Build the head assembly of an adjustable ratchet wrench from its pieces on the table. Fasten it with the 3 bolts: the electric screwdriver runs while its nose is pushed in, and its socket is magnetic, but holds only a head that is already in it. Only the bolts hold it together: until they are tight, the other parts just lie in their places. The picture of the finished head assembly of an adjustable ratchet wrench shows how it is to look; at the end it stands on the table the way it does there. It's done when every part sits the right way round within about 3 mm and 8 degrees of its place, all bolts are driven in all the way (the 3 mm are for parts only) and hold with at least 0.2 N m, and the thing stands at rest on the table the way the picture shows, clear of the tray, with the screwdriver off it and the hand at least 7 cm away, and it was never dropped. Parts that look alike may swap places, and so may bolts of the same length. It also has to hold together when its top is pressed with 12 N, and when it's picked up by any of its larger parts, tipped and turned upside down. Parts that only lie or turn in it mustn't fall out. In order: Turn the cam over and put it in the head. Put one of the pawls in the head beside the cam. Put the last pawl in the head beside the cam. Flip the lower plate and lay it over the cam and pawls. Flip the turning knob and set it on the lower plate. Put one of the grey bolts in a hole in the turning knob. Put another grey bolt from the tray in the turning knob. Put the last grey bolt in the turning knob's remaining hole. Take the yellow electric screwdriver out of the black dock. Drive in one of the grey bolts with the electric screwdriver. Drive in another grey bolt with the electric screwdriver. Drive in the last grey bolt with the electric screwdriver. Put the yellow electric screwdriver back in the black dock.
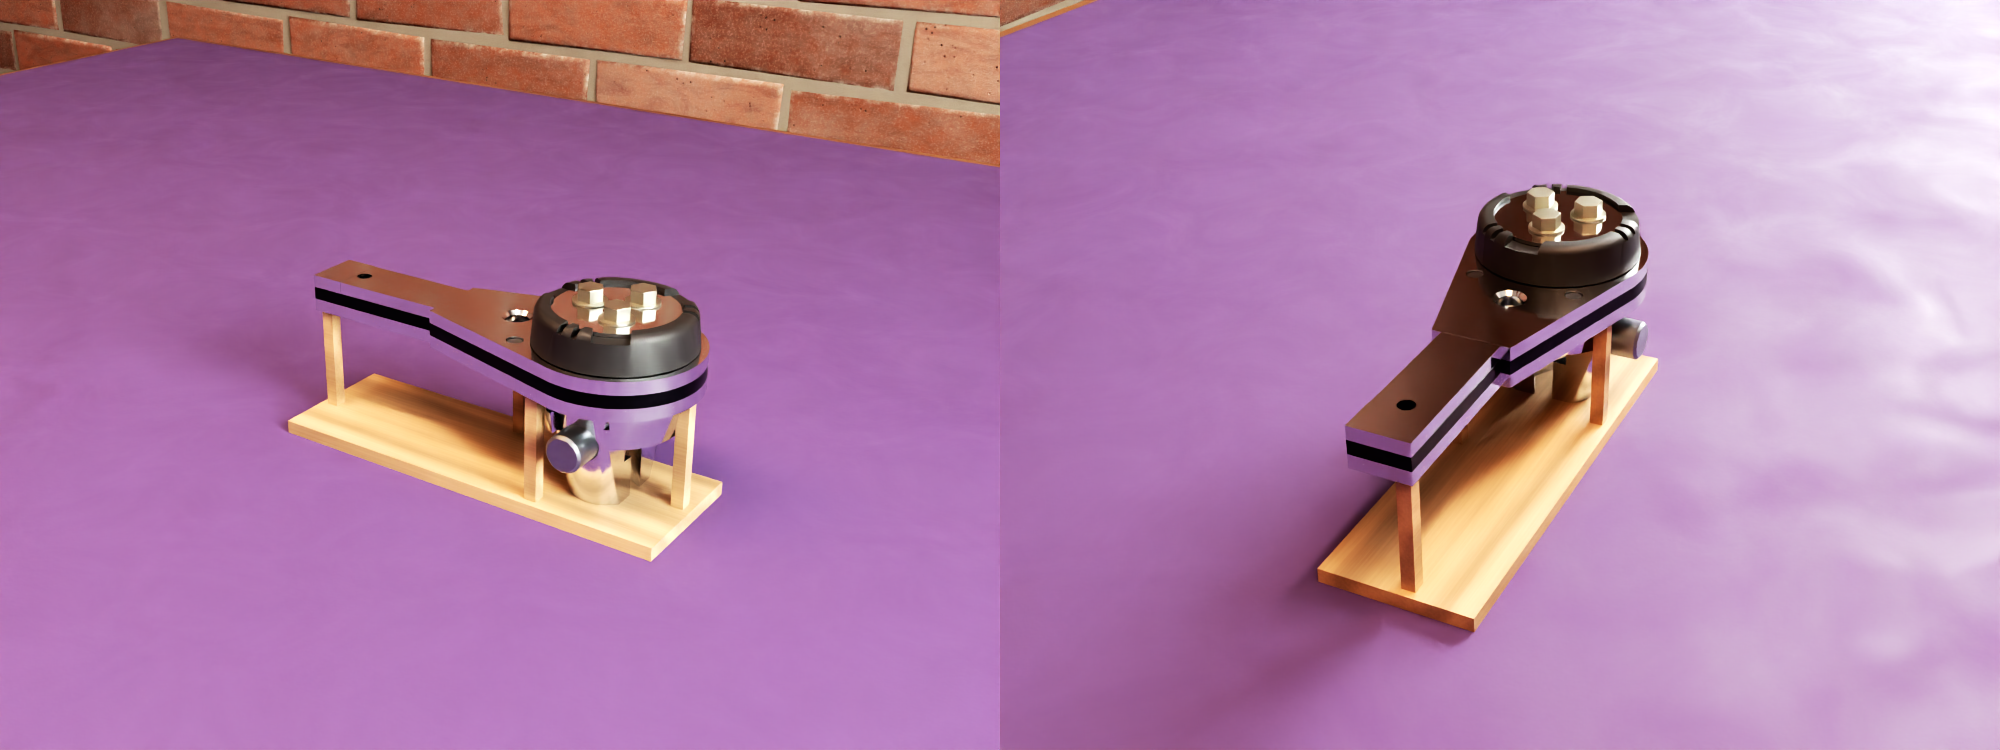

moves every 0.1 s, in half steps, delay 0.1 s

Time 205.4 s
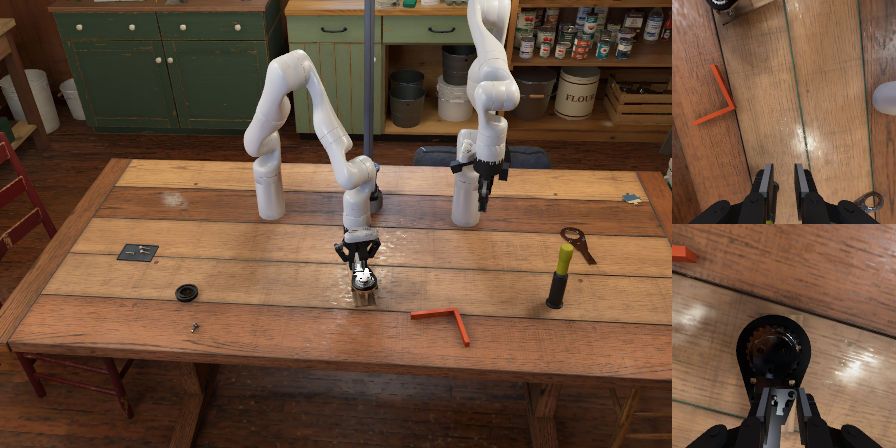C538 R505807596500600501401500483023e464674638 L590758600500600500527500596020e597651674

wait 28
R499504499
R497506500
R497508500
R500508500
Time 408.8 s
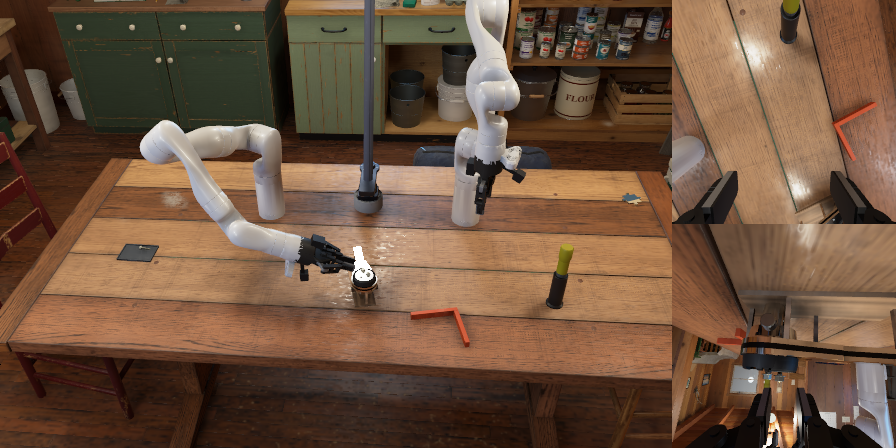C538 R493799591591542500493515599018e376709620 L590758599500600500461499408081e596651674

R409506529461480518500
R403510531458476521500
R400510529458474521500
R402512530459472522500
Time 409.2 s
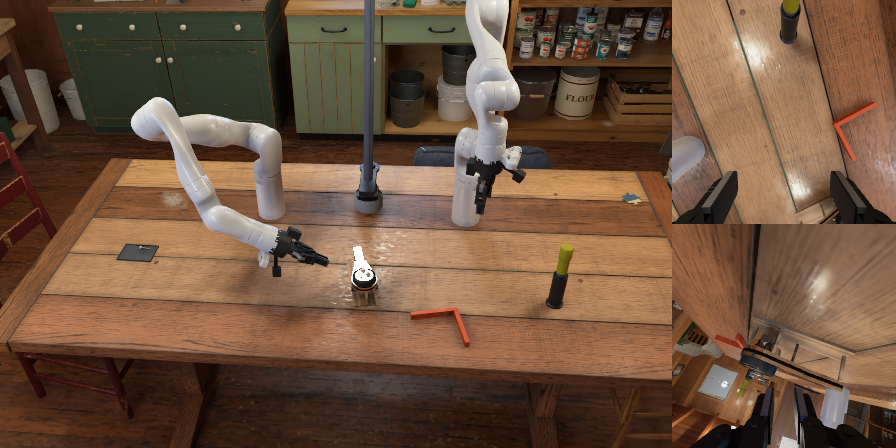C538 R475801597585553500476539589018e370699634 L590758599500600500461499408081e596651674

R404514533459470522503
R407512533461468521500e481468560
R403512531464468520500
R400510532464466520495
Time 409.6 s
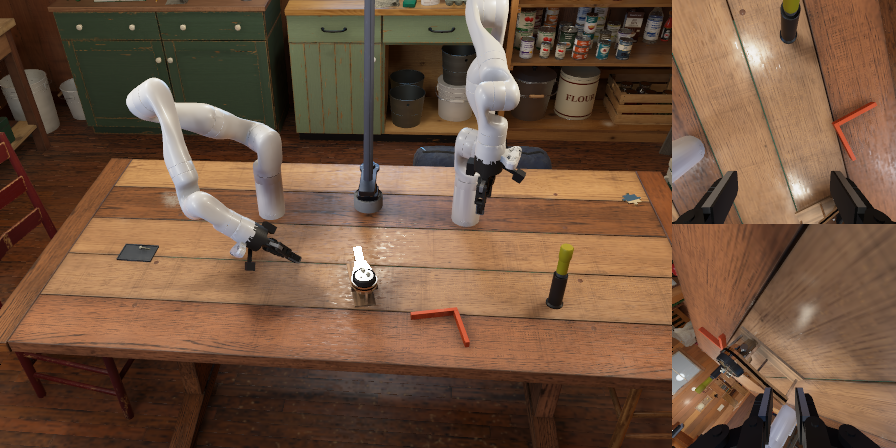C538 R454803604576565500451557566021e366691647 L590758599499600500461499408081e596651674

R402510533465464522500
R402510533465464522500
R403512531466462520500
R402514533469462520500
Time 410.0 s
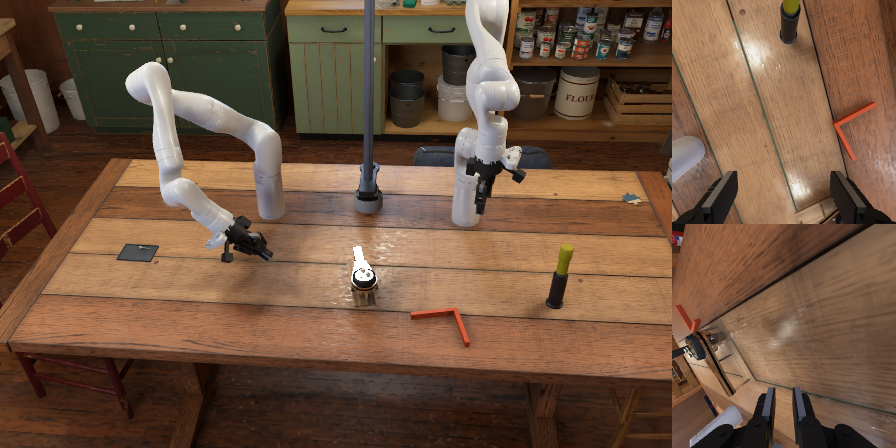C538 R433806612566575500429562534016e363686660 L590758599499600500461499408081e596651674

R404514533471460522500
R400512534471458522500
R395512537472454523497e490490557
R393512539474454525500
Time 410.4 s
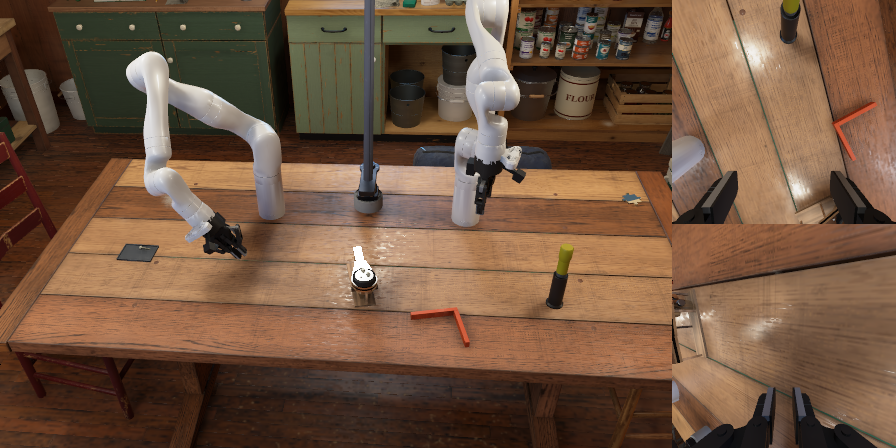C538 R411809620553585500415553496016e361684672 L590758599499600500461499408081e596651674

R399512536475454523500
R402510536478454520500
R403508534481454520500
R404508536482454522500
